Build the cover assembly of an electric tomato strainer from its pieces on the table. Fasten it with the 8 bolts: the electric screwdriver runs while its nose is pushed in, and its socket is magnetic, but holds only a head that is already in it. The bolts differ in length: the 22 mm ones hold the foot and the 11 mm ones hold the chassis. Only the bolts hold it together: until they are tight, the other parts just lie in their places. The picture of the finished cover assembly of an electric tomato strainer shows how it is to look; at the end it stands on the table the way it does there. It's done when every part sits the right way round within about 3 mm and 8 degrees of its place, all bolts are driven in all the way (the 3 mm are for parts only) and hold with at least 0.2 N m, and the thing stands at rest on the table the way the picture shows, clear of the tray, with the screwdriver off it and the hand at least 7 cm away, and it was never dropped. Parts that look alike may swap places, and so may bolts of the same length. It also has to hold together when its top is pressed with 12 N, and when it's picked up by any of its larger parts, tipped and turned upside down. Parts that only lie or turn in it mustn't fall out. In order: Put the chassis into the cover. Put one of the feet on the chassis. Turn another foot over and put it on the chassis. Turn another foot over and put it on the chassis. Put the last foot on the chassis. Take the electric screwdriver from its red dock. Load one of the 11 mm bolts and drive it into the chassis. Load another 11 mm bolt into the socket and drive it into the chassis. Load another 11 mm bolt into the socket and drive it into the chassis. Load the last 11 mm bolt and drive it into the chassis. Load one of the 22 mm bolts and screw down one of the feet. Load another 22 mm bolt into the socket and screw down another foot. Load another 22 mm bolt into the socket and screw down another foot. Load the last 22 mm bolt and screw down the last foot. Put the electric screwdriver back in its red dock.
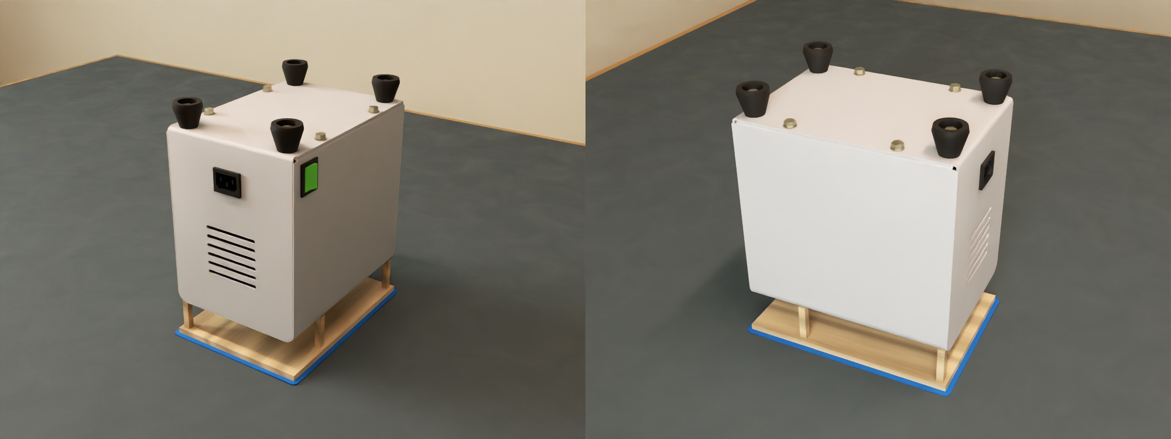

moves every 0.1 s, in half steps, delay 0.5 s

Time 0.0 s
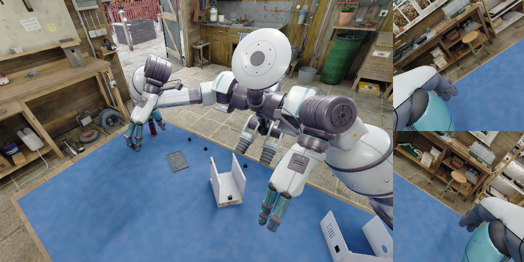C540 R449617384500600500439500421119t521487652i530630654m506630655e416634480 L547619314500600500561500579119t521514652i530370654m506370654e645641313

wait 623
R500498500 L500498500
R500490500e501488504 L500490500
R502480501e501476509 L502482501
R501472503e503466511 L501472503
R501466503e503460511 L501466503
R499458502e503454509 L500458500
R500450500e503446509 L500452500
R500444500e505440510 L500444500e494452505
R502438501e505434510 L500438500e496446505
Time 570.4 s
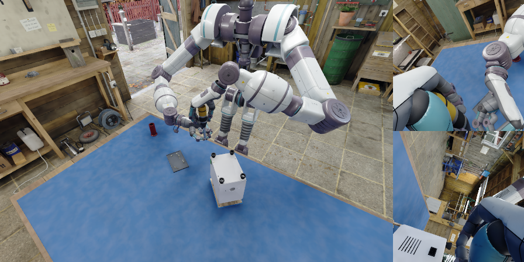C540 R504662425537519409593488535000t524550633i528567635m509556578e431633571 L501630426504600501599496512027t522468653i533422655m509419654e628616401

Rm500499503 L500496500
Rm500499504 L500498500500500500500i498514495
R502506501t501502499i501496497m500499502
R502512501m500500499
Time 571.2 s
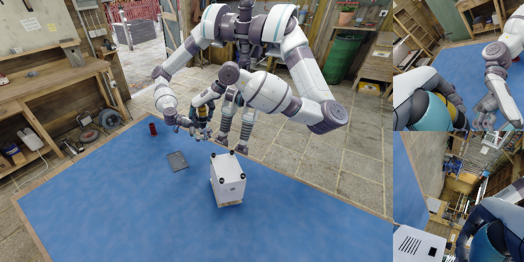C540 R504663426537519409593488535000t524550633i528567635m509555582e431633571 L501630426504600502599496512027t522468653i534422654m509419654e628618402

R502516501 Lt503469490
Rm500500501 L500496500
Ri500499500
hold
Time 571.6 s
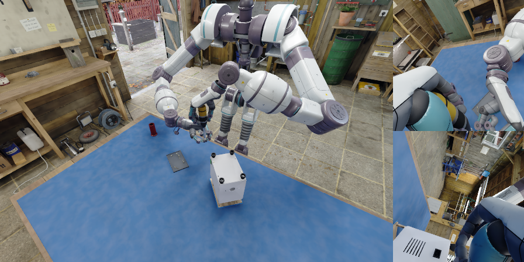C540 R504666426537519409593488536000t524551633i528565634m509555580e432634571 L501630426504600502599496512027t522468653i534422654m509419654e628618402

hold
hold
hold
hold
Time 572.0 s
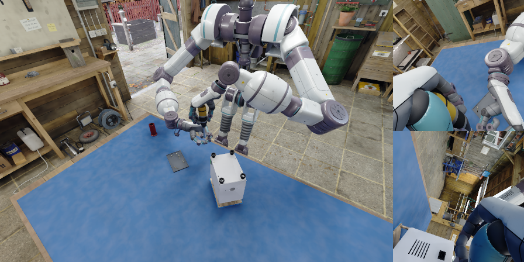C540 R504669426537519409593488535000t524551633i528565634m509555581e434636570 L501630426504600502599496512027t522468653i534422654m509419654e628618402

hold
hold
Rm500500501
hold
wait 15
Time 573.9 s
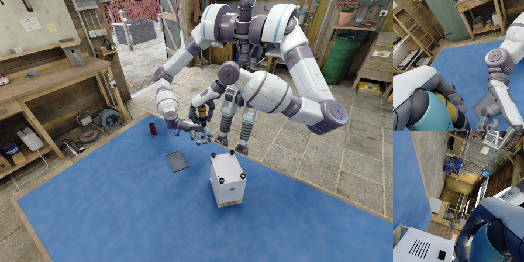C540 R504669426537519409593488535000t524551633i528565634m509555582e434636570 L501630426504600502599496512027t522468653i534422654m509419654e627618402

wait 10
Lt504469490
hold
hold
hold
hold
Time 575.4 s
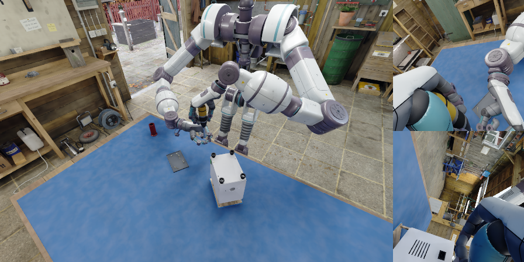C540 R504669426537519409593488535000t524551633i528565634m509555582e434636570 L501630426504600502599496512027t522468653i534422654m509419654e627618402

hold
hold
Lt502469490
hold
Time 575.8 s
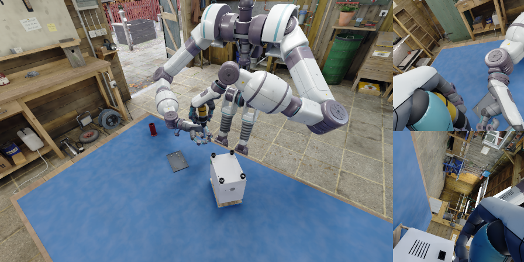C540 R504669426537519409593488535000t524551633i528565634m509555582e434636570 L501630426504600502599496512027t523468653i534422654m509419654e627618402

hold
hold
hold
hold
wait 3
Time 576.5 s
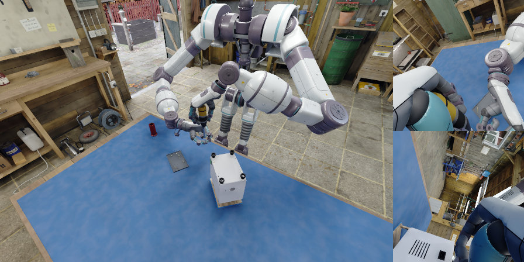C540 R504669426537519409593488535000t524551633i528565634m509555582e434636570 L501630426504600502599496512027t523468653i534422654m509419654e627618402

hold
hold
hold
hold
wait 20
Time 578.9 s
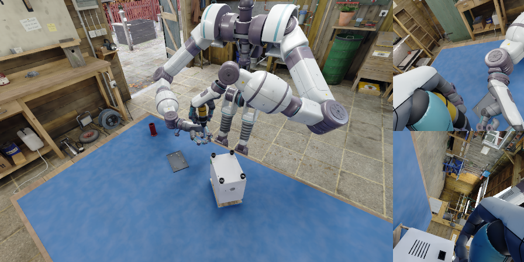C540 R504669426537519409593488535000t524551633i528565634m509555582e434636570 L501630426504600502599496512027t523468653i534422654m509419654e627618402

R499500502 Lt502469490
R491506516503504499500t501500499i500501500m500500502 L506488495
R484512533506508495500t500497500i499504501m500499507 L514476488500502500500
R478514535509514490500t500494500i499507501m499500508 L529476474499506502500
R478514524513522485500t500494501m500500504 L544486459499508502500
R474514515517526485500m500500503 L557494451499508502500
R476512509518528483500m500500503 L562494448501510503500
R475510507516528482500 L560492448501510503500
R478514510516528482500m500500503 L555490446499510502500
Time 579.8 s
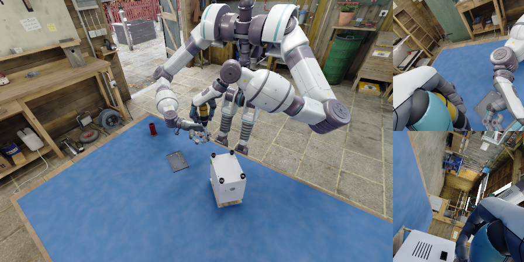C540 R501671430533522408594483529000t524548633i527569635m509554588e434635577 L504627423504600501599496510027t522468653i534422654m509419654e631615401

R476510511517530485500 L555490446499510502500
R474512511517530485500m500500501 L558492443499510502500
R474512509516528482500 L564494444501508503500
R477514507518528483500 L564496449501508503500
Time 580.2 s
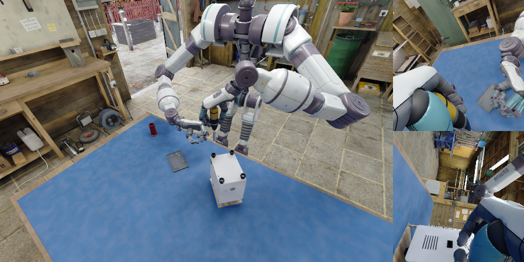C540 R495675433517531407595469507000t524544633i527572635m509554592e435635586 L517626412502600501600498503027t522468653i534422654m509419654e648609403

R477512507517528485500 L552506460499508502500
R475510507516528484500 L536520472499506502500
R473512506517528485500 L519532487
R473508506517528485500 L508526496
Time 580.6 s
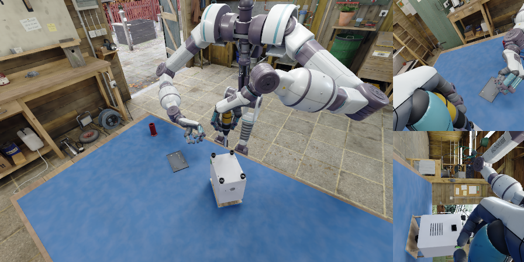C540 R489678435502542409589457483000t524544633i527572635m509554593e436635593 L529624401500600501600501495027t522468653i534422654m509419654e663601406

R474508504518528483500 L500514500
R475512507518528483500
R473512506517528485500
R472512508517528485500
